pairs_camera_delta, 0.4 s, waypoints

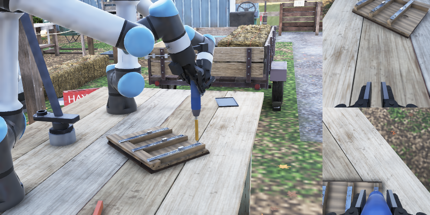R 115 -69 1164, 40 77 50, 57 21 -79, 31. L 171 -74 1603, -19 88 -43, -95 -5 32, 14. Camera 524, -5 -95 -30

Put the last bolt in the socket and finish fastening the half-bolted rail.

R: position x=-1 y=+10 z=+2 rotation rx=+0.0 ry=+0.0 rz=-0.1 grip=-31 | L: position x=+0 y=+0 z=+0
